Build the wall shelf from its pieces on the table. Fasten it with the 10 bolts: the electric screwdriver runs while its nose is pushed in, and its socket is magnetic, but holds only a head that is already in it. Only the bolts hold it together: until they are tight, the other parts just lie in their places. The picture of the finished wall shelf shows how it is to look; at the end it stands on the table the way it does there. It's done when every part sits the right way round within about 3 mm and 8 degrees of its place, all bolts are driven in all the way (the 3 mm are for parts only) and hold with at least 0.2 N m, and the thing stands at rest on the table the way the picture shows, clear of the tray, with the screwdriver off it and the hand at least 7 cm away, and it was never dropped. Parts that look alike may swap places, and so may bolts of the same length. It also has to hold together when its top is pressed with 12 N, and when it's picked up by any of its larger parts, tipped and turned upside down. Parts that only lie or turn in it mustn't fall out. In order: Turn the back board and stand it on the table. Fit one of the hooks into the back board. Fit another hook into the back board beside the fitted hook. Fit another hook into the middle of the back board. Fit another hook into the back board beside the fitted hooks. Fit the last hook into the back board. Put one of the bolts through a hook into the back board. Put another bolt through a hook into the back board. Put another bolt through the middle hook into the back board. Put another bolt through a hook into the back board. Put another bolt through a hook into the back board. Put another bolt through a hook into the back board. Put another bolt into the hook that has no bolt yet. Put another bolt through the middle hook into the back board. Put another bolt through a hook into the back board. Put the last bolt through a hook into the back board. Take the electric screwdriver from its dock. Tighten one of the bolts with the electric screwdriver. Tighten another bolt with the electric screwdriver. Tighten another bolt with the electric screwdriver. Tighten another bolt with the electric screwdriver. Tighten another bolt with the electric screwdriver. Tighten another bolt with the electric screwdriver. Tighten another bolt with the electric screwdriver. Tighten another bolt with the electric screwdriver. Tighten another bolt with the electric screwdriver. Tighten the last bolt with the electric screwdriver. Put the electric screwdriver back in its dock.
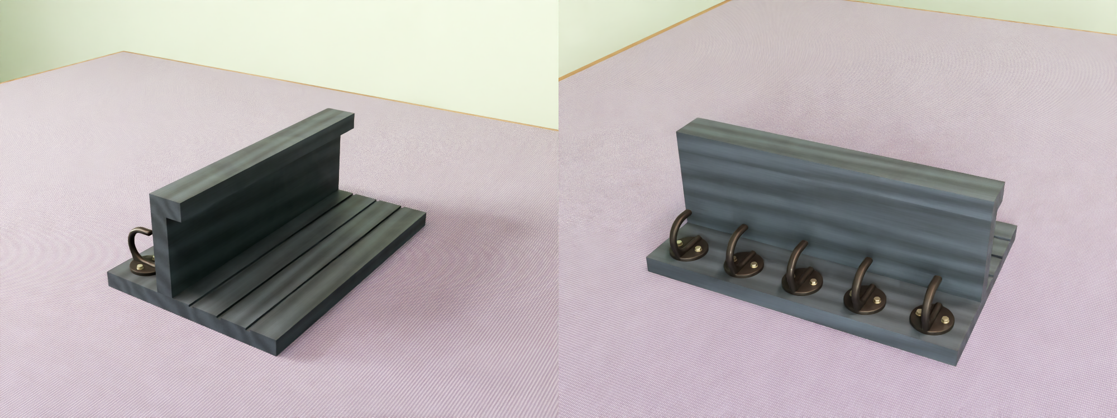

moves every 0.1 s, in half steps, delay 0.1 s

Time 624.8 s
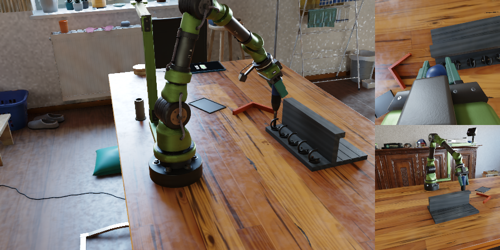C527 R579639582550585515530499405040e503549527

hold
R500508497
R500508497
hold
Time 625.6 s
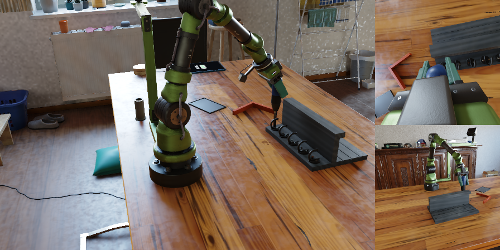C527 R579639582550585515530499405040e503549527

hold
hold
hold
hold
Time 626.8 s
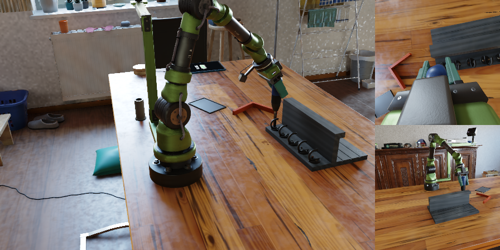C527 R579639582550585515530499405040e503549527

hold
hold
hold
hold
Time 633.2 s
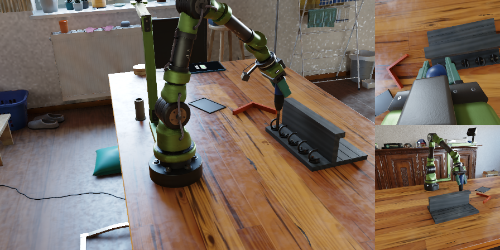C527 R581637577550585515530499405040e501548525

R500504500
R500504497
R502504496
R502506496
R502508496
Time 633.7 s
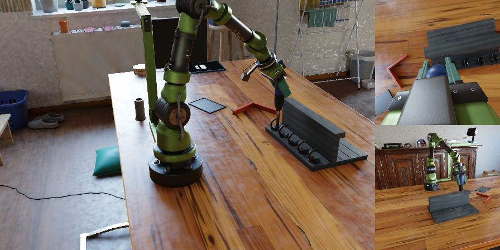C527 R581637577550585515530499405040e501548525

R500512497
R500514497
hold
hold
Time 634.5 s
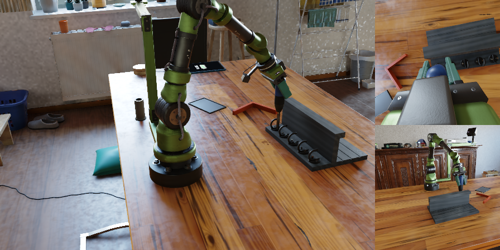C527 R581638576550585515530499405040e502548525

R499512499
hold
hold
hold
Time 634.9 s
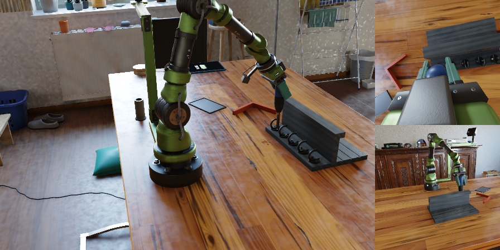C527 R581639576550585515530499405040e502548525

hold
hold
R500508500
hold
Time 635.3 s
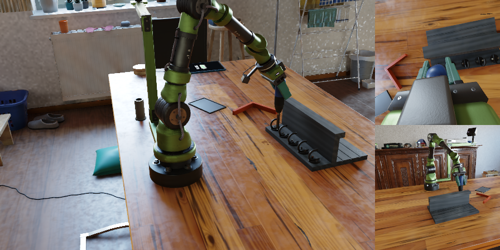C527 R581639576550585515530499405040e502548525

hold
hold
R500508500
hold
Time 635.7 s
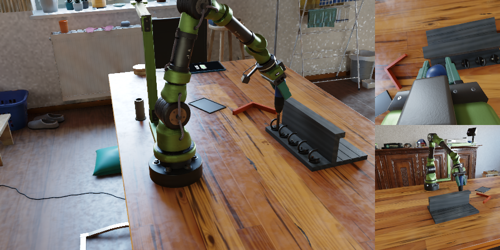C527 R581639577550585515530499405040e502548525

hold
hold
hold
R500508497
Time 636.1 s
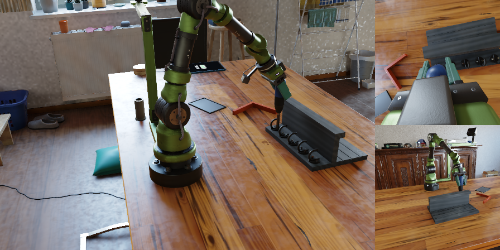C527 R581639577550585515530499405040e502548525

hold
hold
R500508500
hold
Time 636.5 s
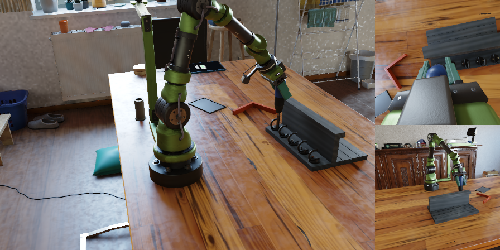C527 R581639576550585515530499405040e502548525

hold
hold
R500508500
hold
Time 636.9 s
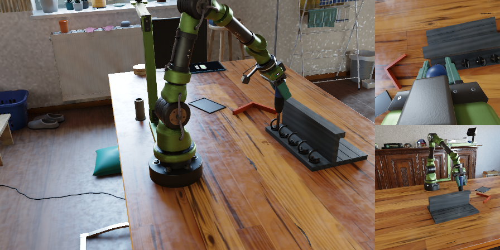C527 R581639576550585515530499405040e502548525

R499508499
hold
hold
hold
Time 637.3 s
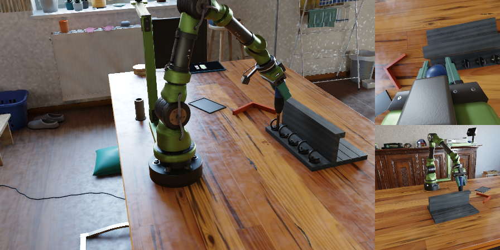C527 R581639576550585515531499405040e502548525

hold
R500508500
hold
hold
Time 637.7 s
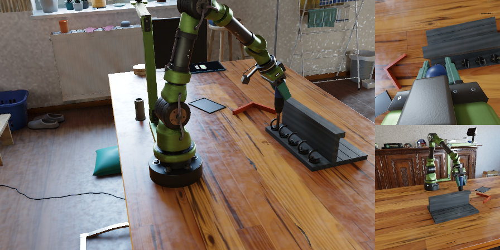C527 R581639576550585515530499405040e502548525

hold
hold
R500504500
R499490499
R499478499
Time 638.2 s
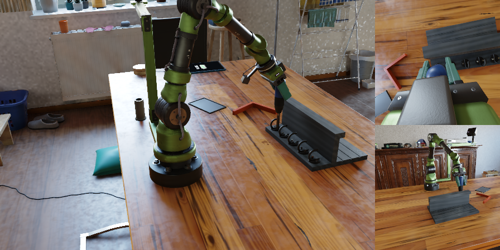C527 R581639576550585515530499405040e502548525

R502476496
R505476490
R508484476
R512488462
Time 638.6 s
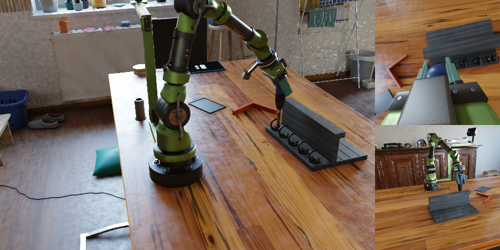C527 R581635575550585515530499405040e500548524

R513496458
R510502466
R504502480
hold
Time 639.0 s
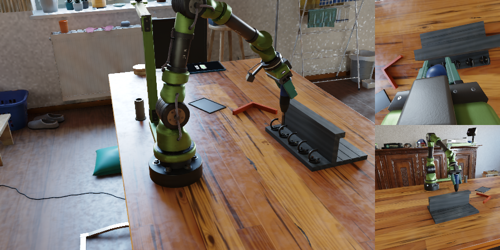C527 R584635567550585515530499405040e498547522

R500498500
hold
hold
R500498500
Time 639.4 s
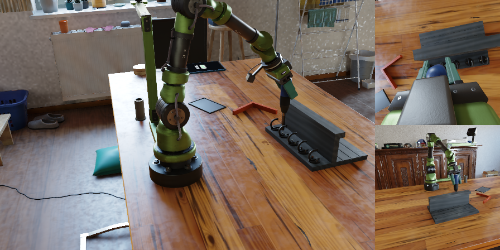C527 R584635567550585515530499405040e498547521

hold
hold
hold
hold
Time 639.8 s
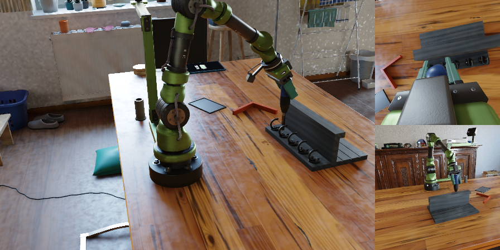C527 R584635567550585515530499405040e498547521

hold
hold
hold
hold
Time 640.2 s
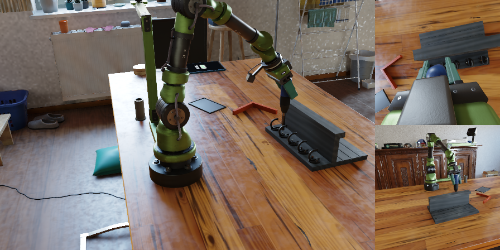C527 R584635567550585515530499405040e498547521

hold
hold
hold
hold
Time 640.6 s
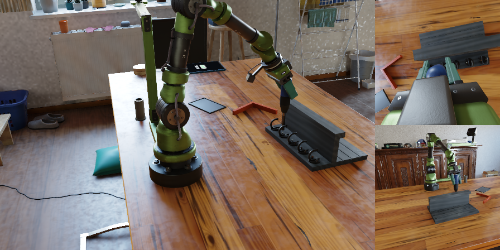C527 R584635567550585515530499405040e498547521

R500500500
R500504500
R500508500
R500508500
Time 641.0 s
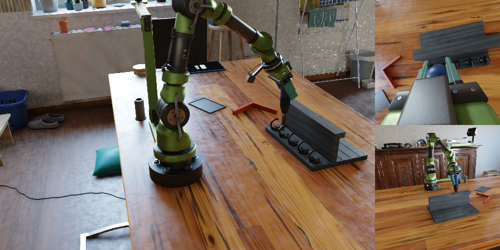C527 R584635567550585515530499405040e499547522

R500506500
R500506500
R500506500
R500506500
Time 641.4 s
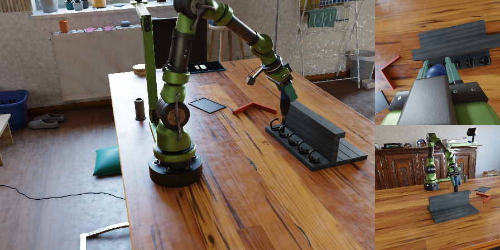C527 R584637567550585515530499405040e500547522

R499508501
R500510500
R500508500
hold
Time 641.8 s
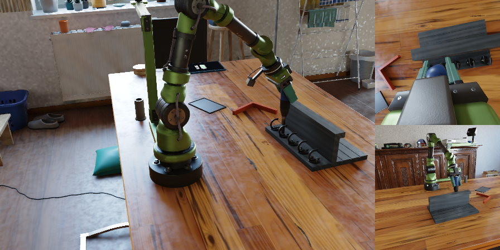C527 R584638567550585515530499405040e500548522

hold
hold
hold
R500506497
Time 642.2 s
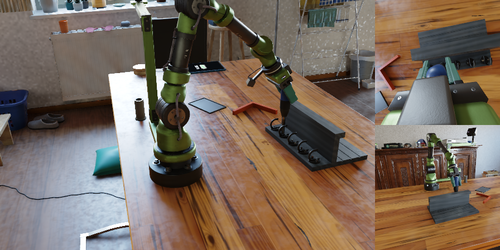C527 R584639567550585515530499405040e501548522

hold
hold
R499506499
hold
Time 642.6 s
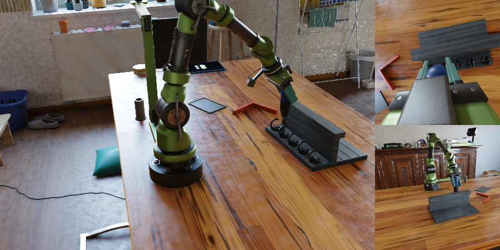C527 R584639567550585515530499405040e501548522

R499508499
hold
hold
hold
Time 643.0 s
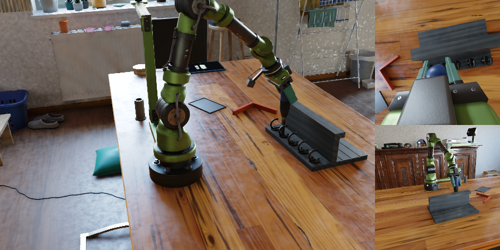C527 R584639567550585515530499405040e501548522

hold
hold
hold
hold
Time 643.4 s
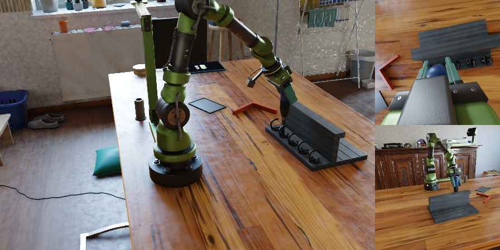C527 R584639567550585515531499405040e501548522

R499508499
hold
hold
hold
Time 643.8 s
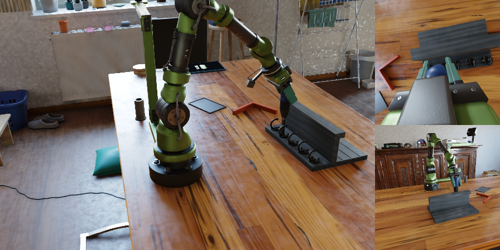C527 R584639567550585515530499405040e501548522

hold
hold
hold
hold
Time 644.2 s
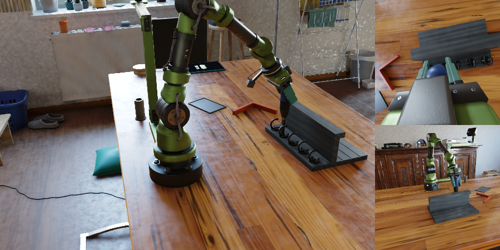C527 R584639567550585515530499405040e501548522

R500508500
hold
hold
R500508497
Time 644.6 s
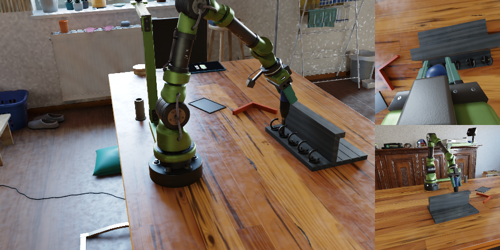C527 R584639567550585515530498405040e501548523

hold
hold
R500508500
hold
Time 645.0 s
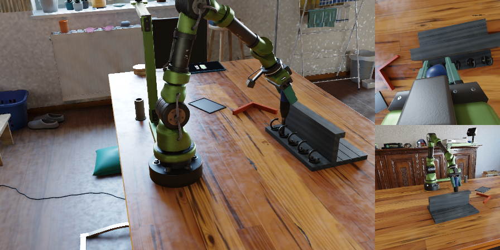C527 R584639567550585515530499405040e501548522

hold
hold
hold
hold
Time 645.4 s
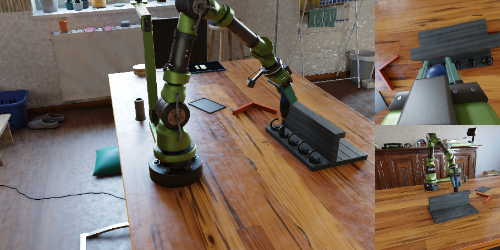C527 R584639567550585515530499405040e501548523

hold
R499496499
R497480497
R497474497
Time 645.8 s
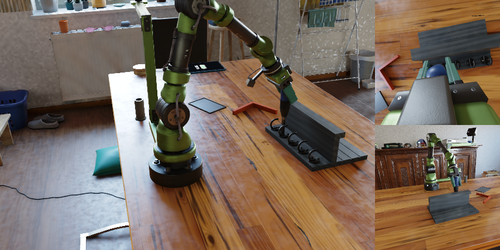C527 R584638567550585515530499405040e501548522

R499470499
R500466500
R501456501
R502454496
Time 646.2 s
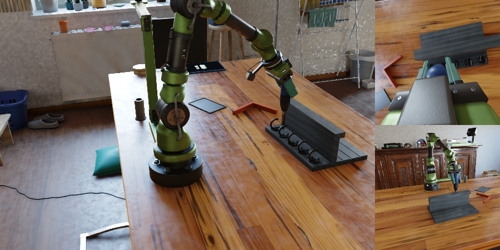C527 R584632567550585515530499405040e497547521

R505462487
R507478480
R508496476
R505514479
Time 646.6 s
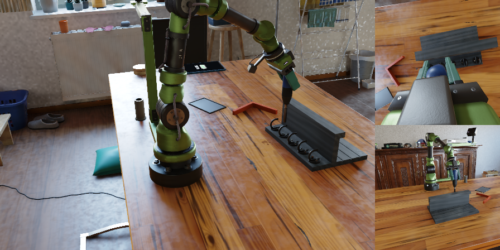C527 R585626564550585515530499405040e494546520

R503528489
R502536493
R502534496
R499524499
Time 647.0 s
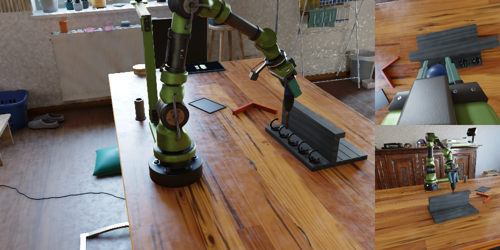C527 R586632561550585515530499405040e496546520

hold
hold
hold
R500498500
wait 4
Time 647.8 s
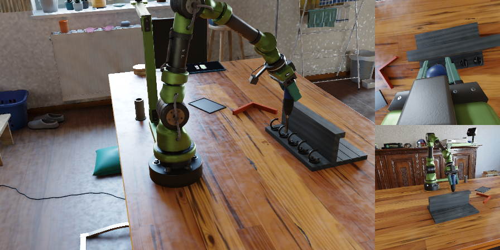C527 R585634561550585515530499405040e497547520

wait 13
R500500500
R501504501
R501506501
R501508501
R500508500
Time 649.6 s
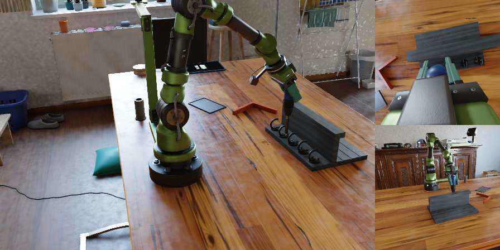C527 R586636562550585515530499405040e498547520

R499508501
R499506501
R499504501
hold
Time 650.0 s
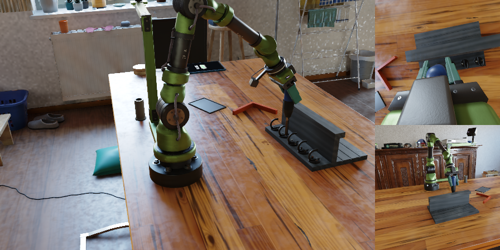C527 R586637562550585515530499405040e499547521

R500506500
hold
R501506499
R501508499
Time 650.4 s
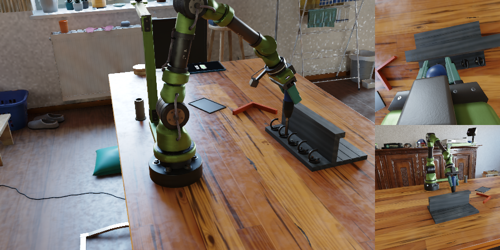C527 R586637562550586515530499405040e499547521

R500512497
R499514499
R499514499
hold
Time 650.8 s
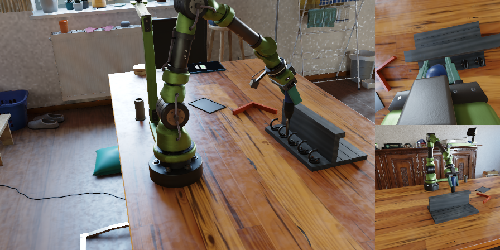C527 R586638561550585514530498405040e500547521

hold
R497514503
hold
hold
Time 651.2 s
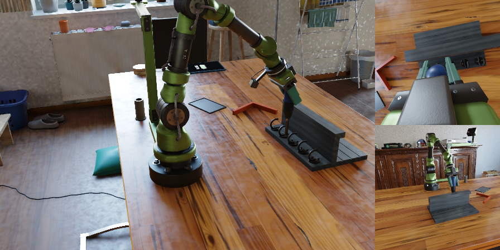C527 R586638562550585515530499405040e500547521

hold
hold
hold
hold
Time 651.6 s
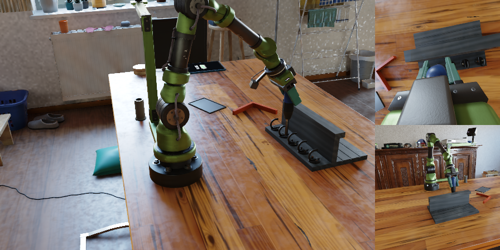C527 R586639562550585515530499405040e500547521

hold
hold
hold
R499510499
